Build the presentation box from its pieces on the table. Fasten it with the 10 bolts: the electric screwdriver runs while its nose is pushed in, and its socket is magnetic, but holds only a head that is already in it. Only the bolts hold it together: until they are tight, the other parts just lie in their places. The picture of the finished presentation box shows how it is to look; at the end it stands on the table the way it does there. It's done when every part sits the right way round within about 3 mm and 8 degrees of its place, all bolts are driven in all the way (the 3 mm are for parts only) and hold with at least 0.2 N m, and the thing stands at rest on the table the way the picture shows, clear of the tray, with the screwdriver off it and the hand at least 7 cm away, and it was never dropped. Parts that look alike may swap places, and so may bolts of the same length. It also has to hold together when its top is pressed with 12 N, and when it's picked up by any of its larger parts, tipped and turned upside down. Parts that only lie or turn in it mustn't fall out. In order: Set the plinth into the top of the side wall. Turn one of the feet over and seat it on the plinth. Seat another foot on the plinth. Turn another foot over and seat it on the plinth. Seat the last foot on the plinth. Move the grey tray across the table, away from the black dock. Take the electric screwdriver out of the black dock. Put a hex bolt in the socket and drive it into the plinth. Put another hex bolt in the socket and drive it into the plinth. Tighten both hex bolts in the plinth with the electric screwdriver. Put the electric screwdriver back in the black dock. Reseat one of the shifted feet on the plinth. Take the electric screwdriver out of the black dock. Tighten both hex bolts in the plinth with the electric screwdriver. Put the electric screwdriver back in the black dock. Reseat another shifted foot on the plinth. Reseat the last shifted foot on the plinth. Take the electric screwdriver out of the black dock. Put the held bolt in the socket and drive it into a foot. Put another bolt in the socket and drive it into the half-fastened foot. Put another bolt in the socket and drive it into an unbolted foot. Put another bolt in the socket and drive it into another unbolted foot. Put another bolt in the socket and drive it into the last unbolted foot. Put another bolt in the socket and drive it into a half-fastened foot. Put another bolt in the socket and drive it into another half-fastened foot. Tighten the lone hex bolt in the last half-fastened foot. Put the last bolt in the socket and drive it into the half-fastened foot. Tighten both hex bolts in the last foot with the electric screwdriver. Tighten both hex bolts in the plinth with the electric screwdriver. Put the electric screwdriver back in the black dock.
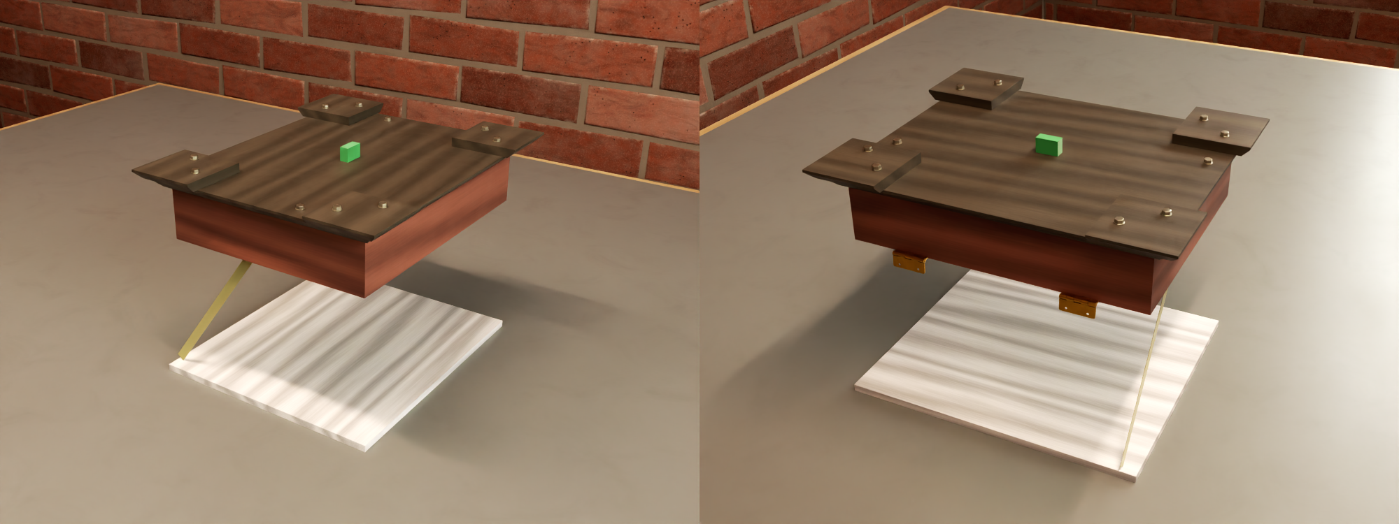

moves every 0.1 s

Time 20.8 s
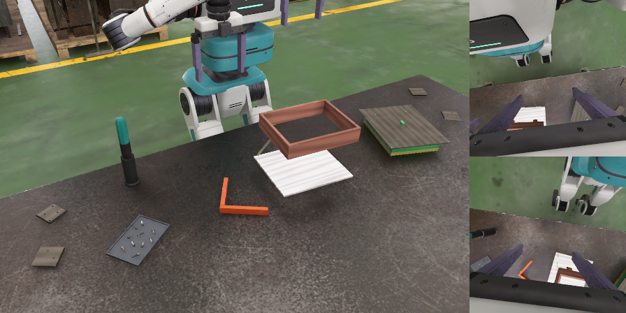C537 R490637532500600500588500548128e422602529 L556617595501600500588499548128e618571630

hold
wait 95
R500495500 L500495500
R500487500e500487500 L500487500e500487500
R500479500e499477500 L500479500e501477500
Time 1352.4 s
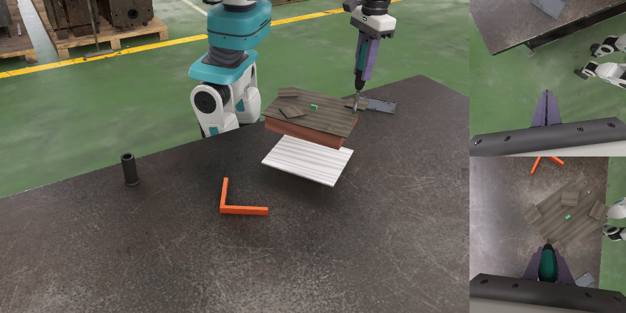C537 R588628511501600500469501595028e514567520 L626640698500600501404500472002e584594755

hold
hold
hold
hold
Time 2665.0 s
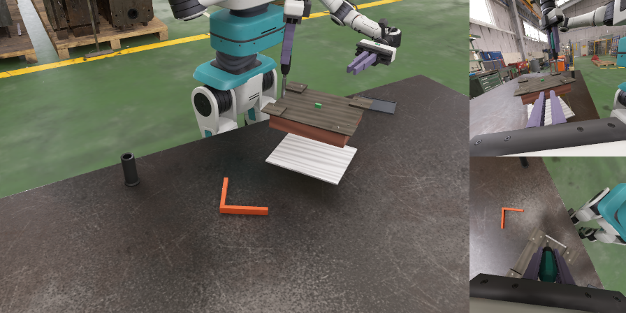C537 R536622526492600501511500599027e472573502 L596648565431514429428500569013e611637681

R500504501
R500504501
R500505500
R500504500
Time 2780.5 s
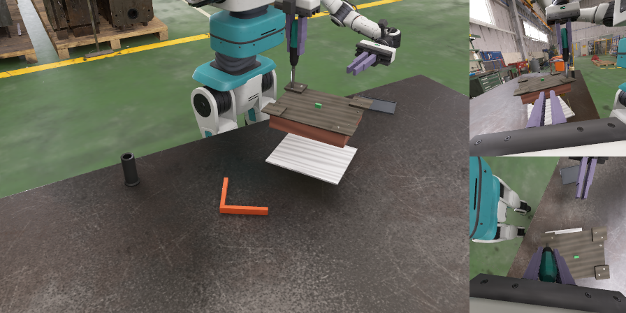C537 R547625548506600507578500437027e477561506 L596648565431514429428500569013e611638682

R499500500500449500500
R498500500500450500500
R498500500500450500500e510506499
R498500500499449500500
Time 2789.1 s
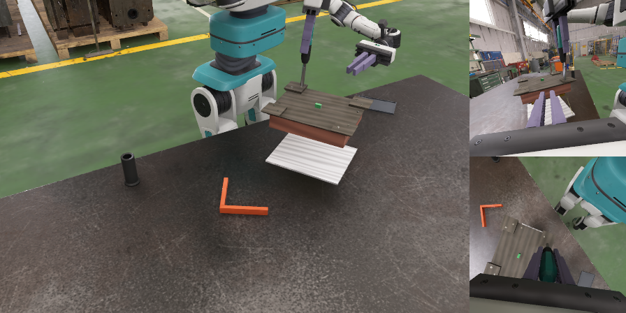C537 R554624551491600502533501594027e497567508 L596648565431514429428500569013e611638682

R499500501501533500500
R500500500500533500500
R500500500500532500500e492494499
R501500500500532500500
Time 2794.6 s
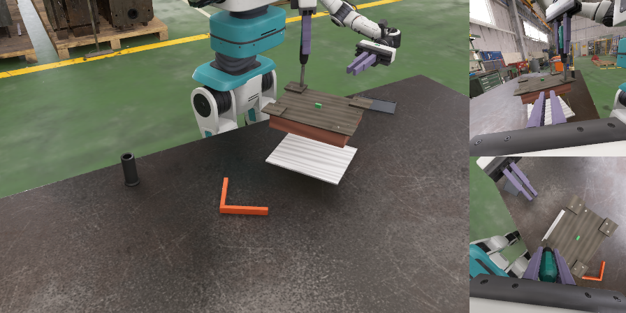C537 R555625550509600499502499400027e486551511 L596648565431514429428500569013e611638682

R500500502501449500500e498515492
R499500501501449500500
R499499501501450500500
R499499501501450501500e505512496
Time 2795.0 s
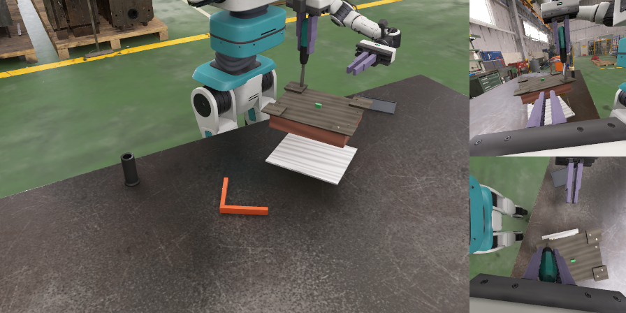C537 R555625550506600506571500430027e486558508 L596648565431514429428500569013e611638682

R499499501500449501500
R499499501500449500500
R498499500500450500500e508508499
R498499500500450500500
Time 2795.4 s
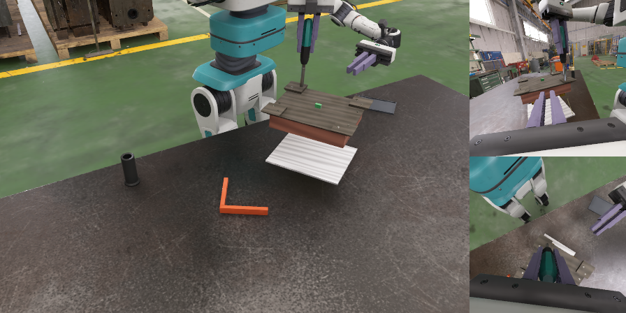C537 R554625551500600509600500500027e489562507 L596648565431514429428500569013e611637682

R499499500500450500500
R499500499500450501500e512506501
R499500499500450500500
R499500499500450500500
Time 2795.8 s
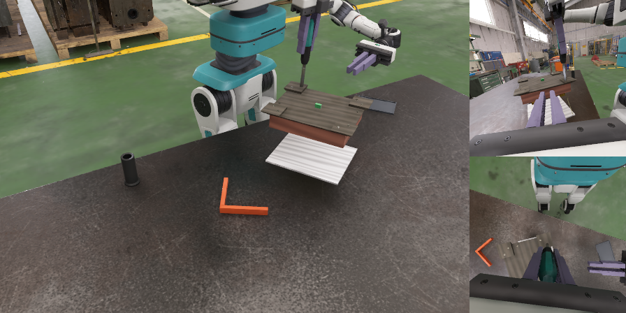C537 R554625551493600507572500570027e494566507 L596648565431514429428500569013e611637681

R500499499500449500500
R500499499500449500500e509504503
R500499499500450499500
R500499499500455499500
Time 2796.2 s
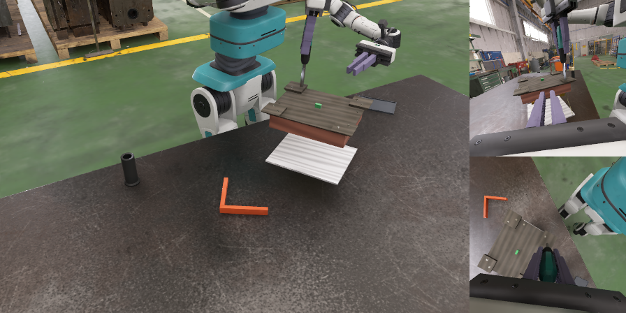C537 R553625550491600500504500600027e498569508 L596648565431514429428500569013e611638682

R501499499500473500500
R501499500
R501499500500499499500
hold
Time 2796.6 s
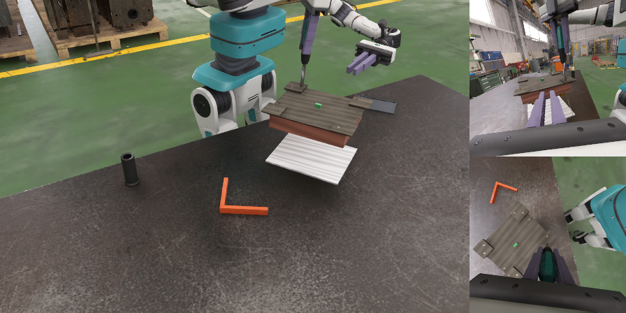C537 R553625550490600499488500599027e499570508 L596648565431514429428500569013e611638682

hold
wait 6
R501498500
R501496501
R500493501
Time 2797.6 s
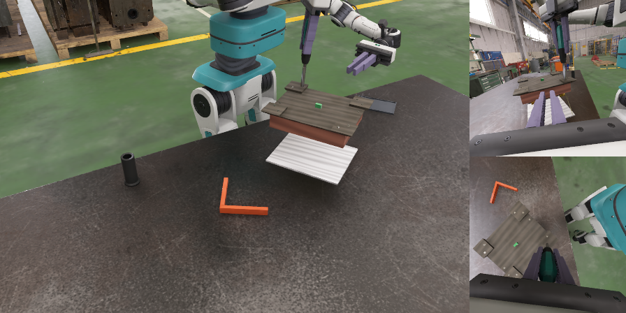C537 R554625550491600499488500599027e499570508 L596648565431514429428500569013e611638682

R500490500
R504492497500502500500
R510498491500505500500e503496501
R521500481500509500500
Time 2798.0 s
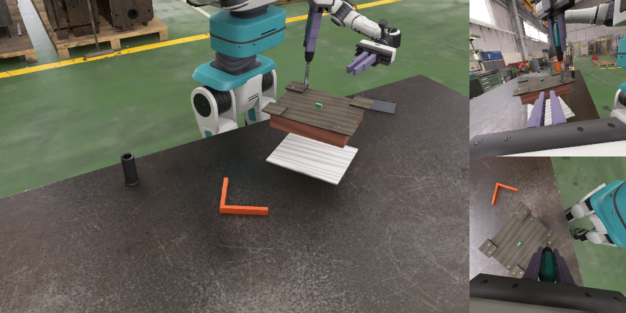C537 R557622547491600499494500600027e500568508 L596648565431514429428500569013e611637682

R530500472500513500500
R533500468500515500500
R533500467499516499500
R534500467499516499500
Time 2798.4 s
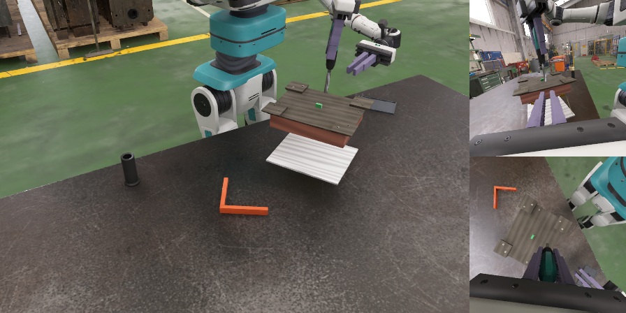C537 R572623533491600502517500599027e506569511 L596648565431514429428500569013e611637681

R535499466499516499500
R537499465499516499500
R537500465499516500500
R532500469499514500500
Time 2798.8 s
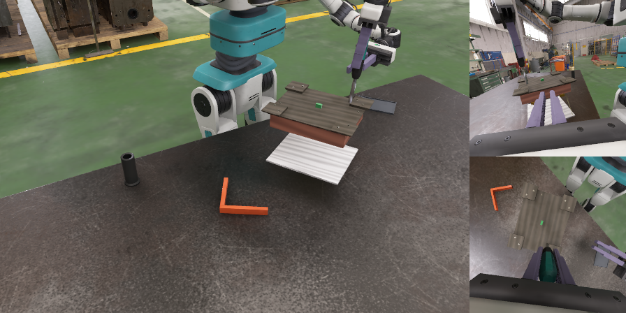C537 R587623518491599505540500592027e518569518 L596648565431514429428500569013e611637681

R525499475499511499500
R514500484498507499500
R505501493
R501502498
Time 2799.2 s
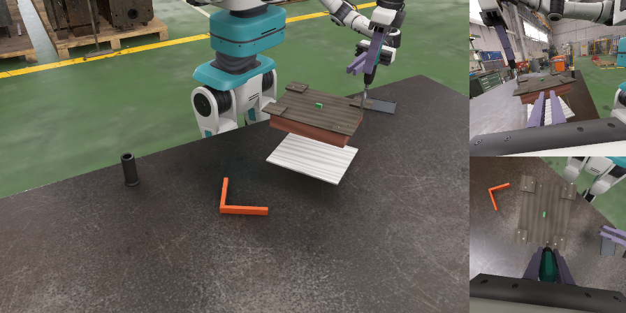C537 R593623512492600504548501588027e526569525 L596648565431514429428500569013e611637681

R500502500
R500503500
R500504500
R500503500
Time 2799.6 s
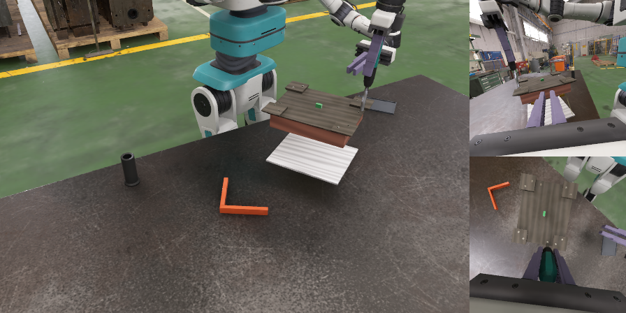C537 R593625512492600504548501588027e525570524 L596648565431514429428500569013e611637681

R500502500
hold
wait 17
R499499500
R498499501
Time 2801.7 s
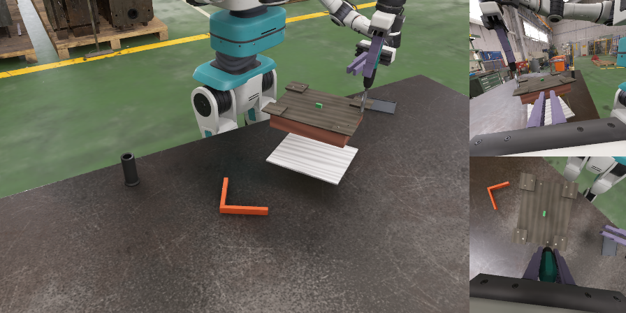C537 R593626512492600504548501588027e525571524 L596648565431514429428500569013e611637681

R497499502
R496498503
R497498502
R498498501501501500500
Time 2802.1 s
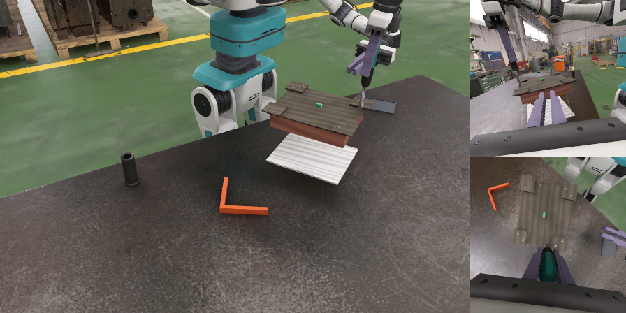C537 R591625513492600504548501588027e523571522 L596648565431514429428500569013e611637681

hold
R499500500500500500500
hold
R500499500
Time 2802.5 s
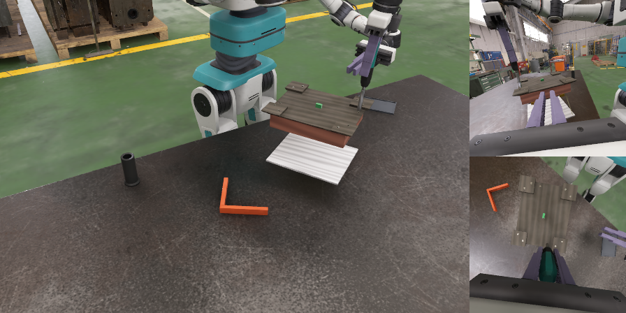C537 R591626513492600504548500588027e523571522 L596648565431514429428500569013e611637681

hold
hold
hold
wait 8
R500501500
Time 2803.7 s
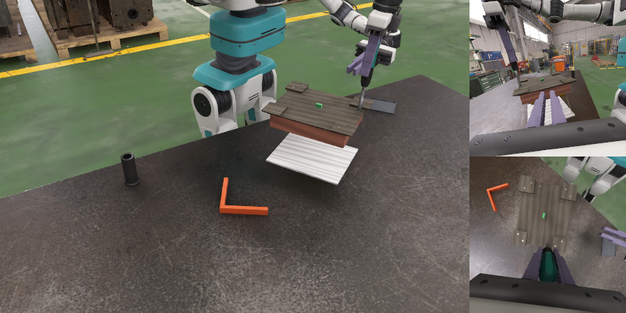C537 R591626513492600504548500588027e523571522 L596648565431514429428500569013e611637681

R501502500
R501502500500510500500
R501502501500524499500
R500501501500531499500
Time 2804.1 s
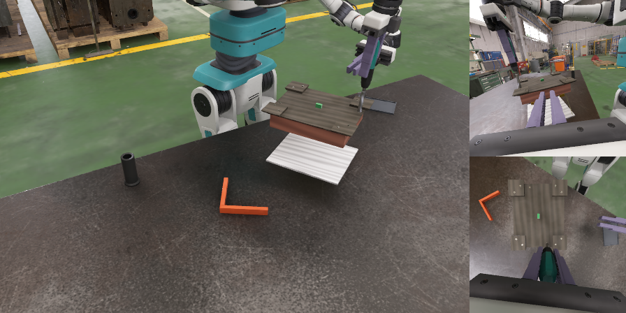C537 R591626513494600505568500574027e523571521 L596648565431514429428500569013e611637681

R499501502500532500500
R499501502501533500500
R499502501501533500500
R500502500501533500500e494498496
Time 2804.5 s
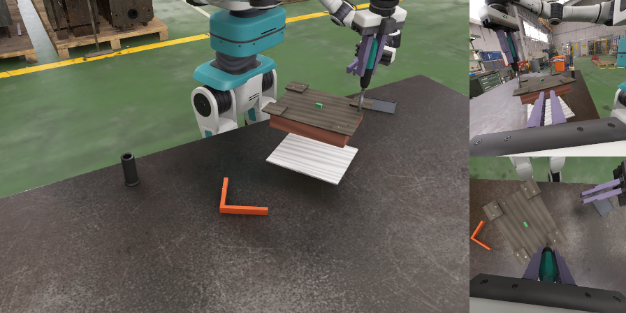C537 R591626514498600508595499532027e519571519 L596648565431514429428500569013e611637681

R500502499500533501500
R500501499500533501500
R500501499500532500500
R500502500500532500500
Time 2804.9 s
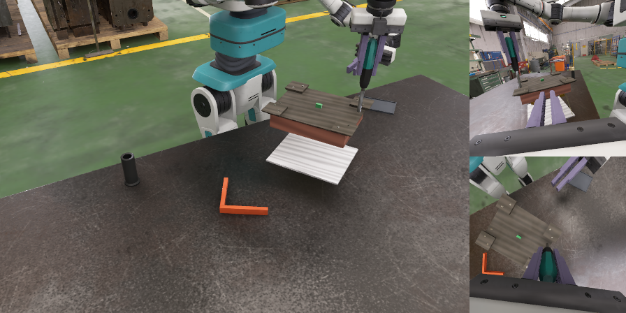C537 R592626513502600508598499482027e516570517 L596648565431514429428500569013e611638682

R501502500500533501500
R501501500501533501500
R501501501501533500500
R500501500500533500500
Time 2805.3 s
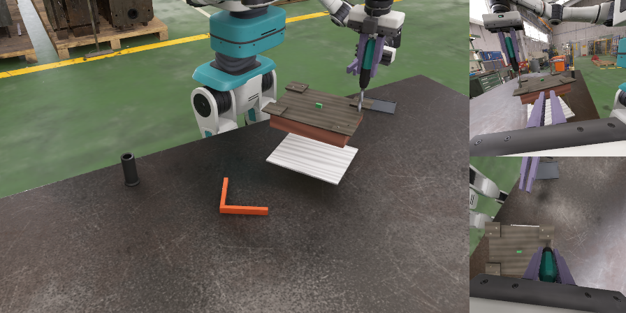C537 R592626513506600506577500437027e514570515 L596648565431514429428500569013e611638682

R499501500500533500500
R499501499501533500500
R499501498501532501500
R500501498501532501500
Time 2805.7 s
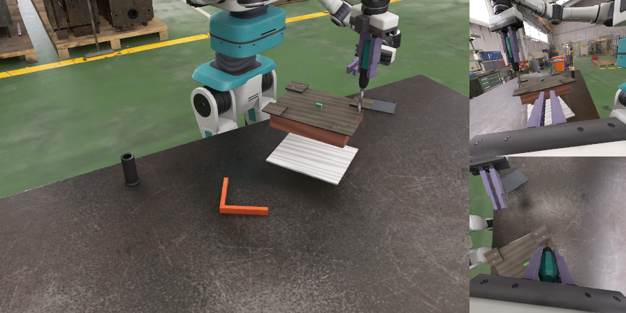C537 R592626513509600504537500407027e512569514 L596648565431514429428500569013e611638682

R500500499500533501500
R500500499500533501500e500493502
R500499499500533501500
R500499500500533501500
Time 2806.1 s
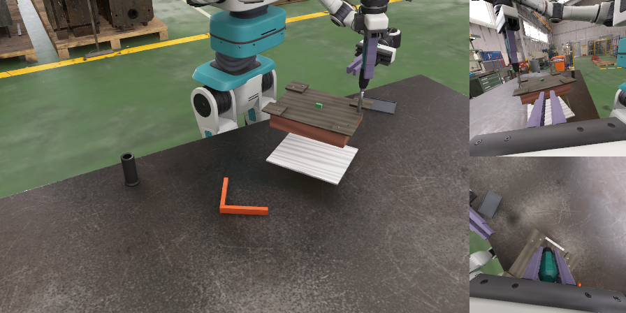C537 R592627512509600499487500401027e511567514 L596648565431514429428500569013e611638682

R499499500500533500500
R499499500500533500500
R498499500500533501500
R499499500500533501500
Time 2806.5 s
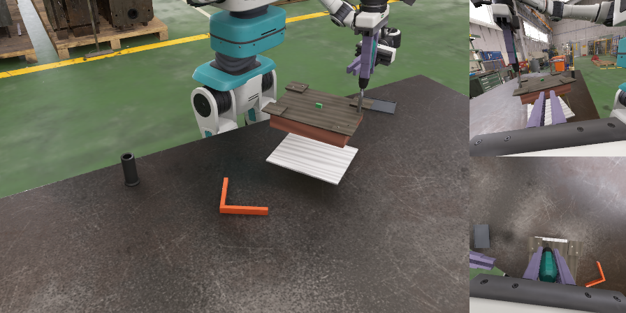C537 R592627512508600494441500420027e512565515 L596648565431514429428500569013e611638682

R498500500500532501500
R498500500501532501500
R498500500501533501500
R499499501500533501500
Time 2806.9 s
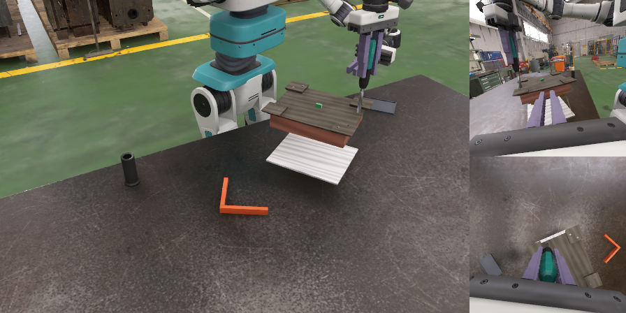C537 R591627512504600492409500458027e513564517 L596648565431514429428500569013e611638682

R499499502500533501500
R499499501501533500500
R498499501501533500500
R498499502501533500500
